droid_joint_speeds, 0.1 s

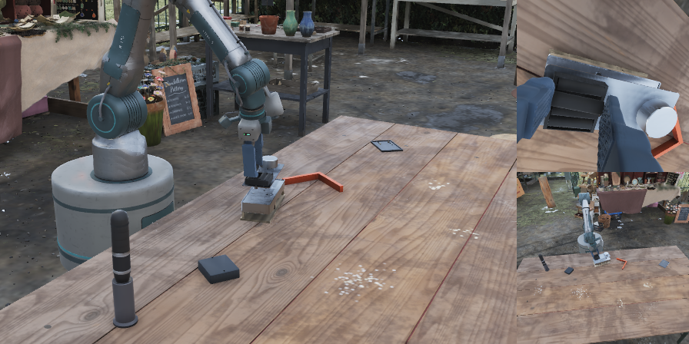R joints -2 12 125 22 48 -28, 423 85 146, -7 27 -96, -25 93 28, 47. Torso joints 77. Base. Camera 1200 -1309 703, -45 82 -34, 87 49 1

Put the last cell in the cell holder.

[0.00, 0.10, -0.08, 0.04, 0.04, -0.02, 0.57, 0.000, 0.000, 0.000, 0.00]
